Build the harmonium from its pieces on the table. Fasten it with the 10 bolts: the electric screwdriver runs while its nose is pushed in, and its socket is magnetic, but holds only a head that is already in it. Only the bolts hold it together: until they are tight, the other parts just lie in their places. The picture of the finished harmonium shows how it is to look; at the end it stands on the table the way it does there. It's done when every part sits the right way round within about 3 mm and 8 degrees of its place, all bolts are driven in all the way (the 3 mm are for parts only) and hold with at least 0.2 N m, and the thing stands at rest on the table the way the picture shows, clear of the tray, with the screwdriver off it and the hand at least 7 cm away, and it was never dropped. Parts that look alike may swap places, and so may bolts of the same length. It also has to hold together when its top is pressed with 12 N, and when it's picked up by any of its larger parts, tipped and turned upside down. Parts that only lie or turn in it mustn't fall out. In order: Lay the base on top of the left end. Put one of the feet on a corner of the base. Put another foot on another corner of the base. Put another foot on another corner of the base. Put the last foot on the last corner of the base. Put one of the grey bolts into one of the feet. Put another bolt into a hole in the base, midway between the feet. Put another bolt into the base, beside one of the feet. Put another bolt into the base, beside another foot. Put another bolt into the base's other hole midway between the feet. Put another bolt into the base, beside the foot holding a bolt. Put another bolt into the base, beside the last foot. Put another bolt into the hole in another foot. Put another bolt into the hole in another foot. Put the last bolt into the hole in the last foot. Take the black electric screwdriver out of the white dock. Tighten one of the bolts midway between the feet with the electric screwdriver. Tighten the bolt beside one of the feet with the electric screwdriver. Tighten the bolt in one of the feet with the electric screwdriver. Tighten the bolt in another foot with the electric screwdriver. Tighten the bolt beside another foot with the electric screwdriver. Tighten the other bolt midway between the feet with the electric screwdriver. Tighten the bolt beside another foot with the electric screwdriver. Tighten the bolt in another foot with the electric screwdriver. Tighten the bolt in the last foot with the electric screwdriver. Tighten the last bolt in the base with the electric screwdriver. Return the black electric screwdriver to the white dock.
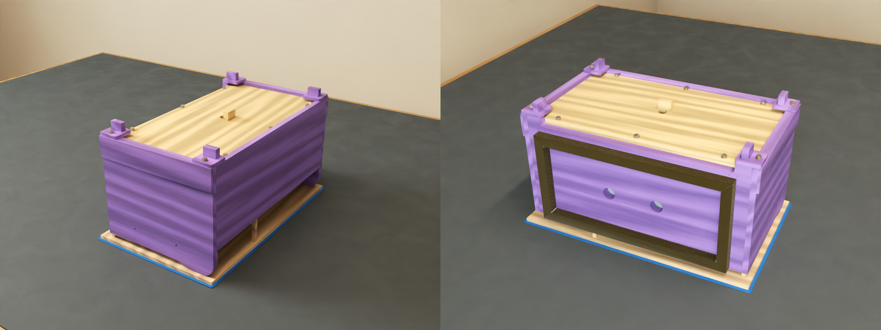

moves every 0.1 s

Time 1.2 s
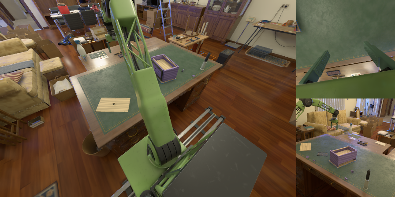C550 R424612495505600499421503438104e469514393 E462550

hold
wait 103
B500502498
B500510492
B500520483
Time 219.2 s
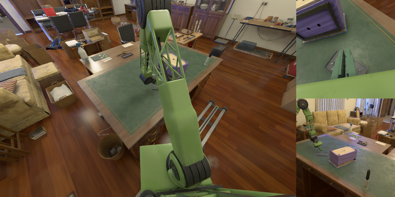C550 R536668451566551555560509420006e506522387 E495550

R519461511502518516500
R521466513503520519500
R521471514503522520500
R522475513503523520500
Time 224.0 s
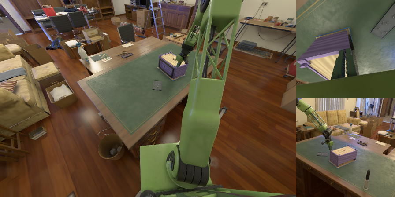C550 R578646477494598517414504449006e568508378 E495550

hold
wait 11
R501502500498500499500
R501500500496500498500
R501499500495500498500
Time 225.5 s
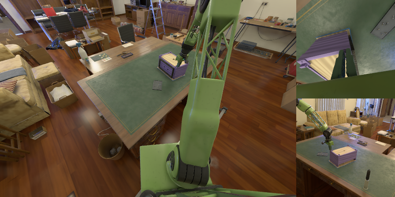C550 R579646477495599515414503448006e568508379 E495550

R501499500
hold
R500501500
hold
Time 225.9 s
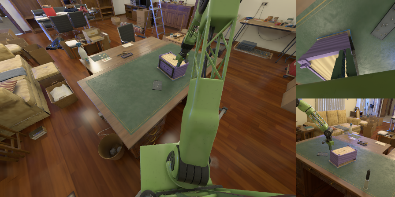C550 R579646477496599512414503448006e567509379 E495550

R500501501
R500501501
R499501500
R499501499501500500500
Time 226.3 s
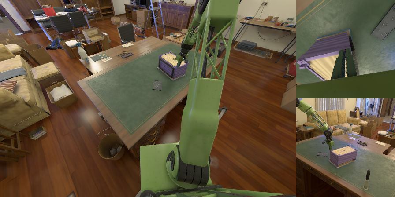C550 R579647477496599512414503448006e567509380 E495550

hold
R500501499502500501500
R500501500503500502500
R501500500503500502500
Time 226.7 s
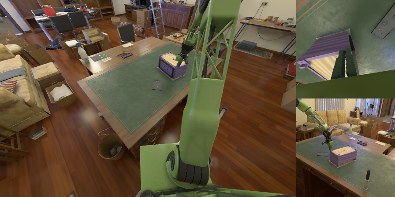C550 R579647478494598516414504449006e568509379 E495550

hold
hold
hold
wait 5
R500500500500500500514
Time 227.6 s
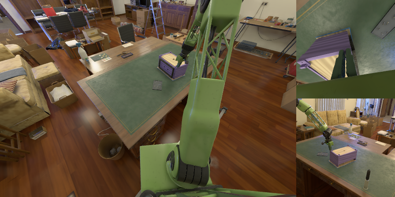C550 R579647477494598517414503449006e568508379 E495550

R500500500500500500505
hold
hold
hold
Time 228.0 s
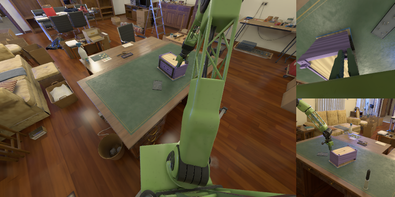C550 R579647477494598517414503449011e568508379 E495550

R500498500
R499493500
R498489499499499500500
R496487498498499500500
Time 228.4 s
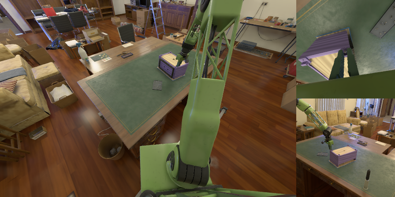C550 R578644477494599516415503448011e568507377 E495550

R489490494495498500500
R480494488490495499500
R473500484486494498500
R470504482484494496500
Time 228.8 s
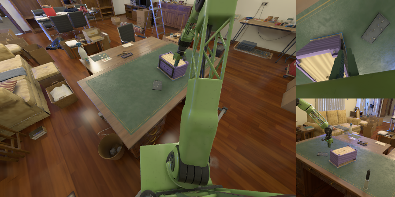C550 R569642472495600500418496443011e563507378 E495550

R469506480484494495500
R470508479484493494500
R473509479484493493500
R475510479484494492500
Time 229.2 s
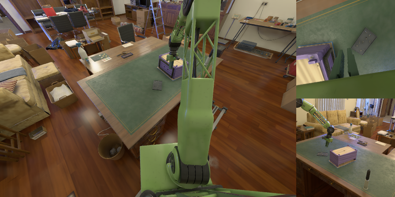C550 R557646463506597477423490436011e553511383 E495550

R476510479485494491500
R477511480485494490500
R478511481486494489500
R479511481487494488500
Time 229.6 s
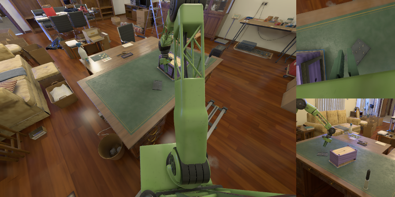C550 R547651454524588459427488432011e541517389 E495550

R480512482488494487500
R481512483488494486500
R482514484489494486500
R482515486491494486500
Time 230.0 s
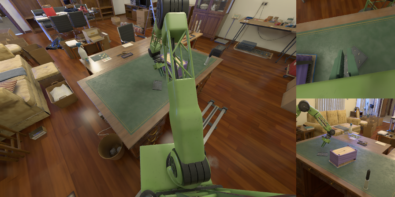C550 R539657447545574449432491427011e527526395 E495550

R482518487492494485500
R482520488493493484500
R483525489494493485500
R484531490495494486500
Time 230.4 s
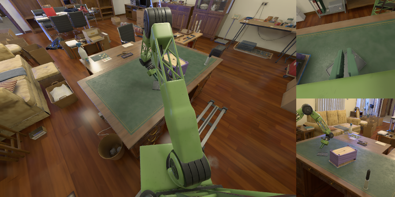C550 R531666442564556448438499421011e512537401 E495550

R488533493496495488500
R492531496497496492500
R496523498499498496500
R499517499
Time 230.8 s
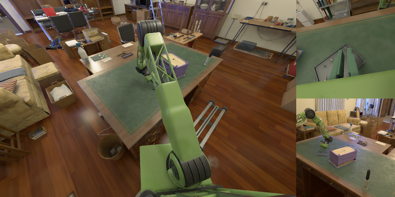C550 R528678441572547450442503419011e503550406 E495550

R500511499
R500509500500500500500
R499506500
hold
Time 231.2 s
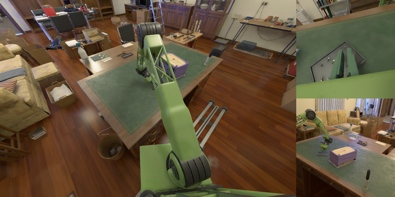C550 R528681440573547450442503419011e502553408 E495550

R500500500
hold
hold
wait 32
R505501497
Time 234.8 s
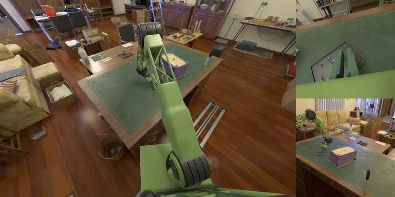C550 R528682440572547450442503419011e502553408 E495550

R511502493500499500500
R516504491
R517505491
R514506493
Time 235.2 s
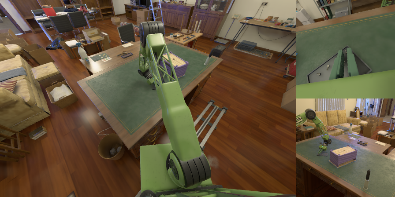C550 R535683437573547451443503418011e505552408 E495550

R508506494
R503506497
R502505499
hold
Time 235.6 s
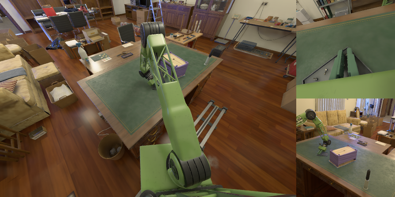C550 R536686436573547451443503418011e507553409 E495550

hold
R500500500500500500489
hold
hold
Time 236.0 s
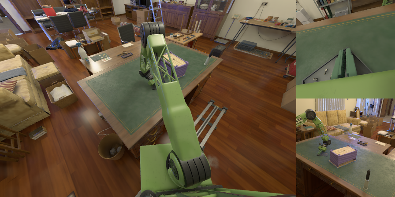C550 R536686436573547451443503418006e507553409 E495550

hold
hold
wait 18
R500499500
R500494500
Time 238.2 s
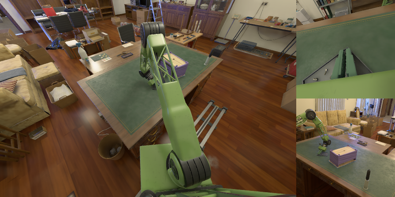C550 R536685436573547451443503418006e507553409 E495550

R500488501
R500482501
R500477503500501501500
R502467508502503504500
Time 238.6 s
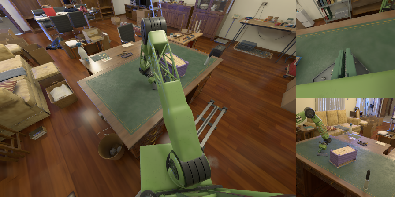C550 R536678436572548450442503418006e508547406 E495550

R504461514504505508500
R505462522505507512500
R505469528506508514500
R507476532508508514500
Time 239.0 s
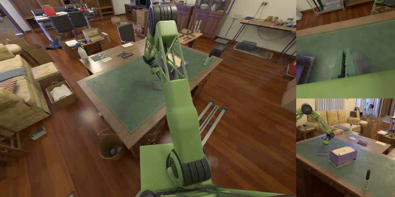C550 R538661447556564448434498425006e518535400 E495550

R507480533510508514500
R507484535510508515500
R508486536511507515500
R509488537512507514500
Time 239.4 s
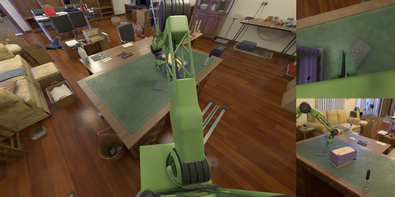C550 R542654462535582454427493433006e530529398 E495550

R509489538512507513500
R510490539513506513500
R511491539514506513500
R513490540515506512500
